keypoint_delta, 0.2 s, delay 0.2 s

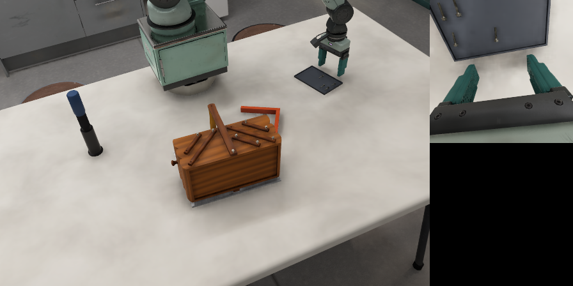R 359 894 1261, 0 100 0, -61 0 79, 80. Camera 920, -5 70 71, 100 8 0

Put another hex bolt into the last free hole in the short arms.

R496510497500501499500501499
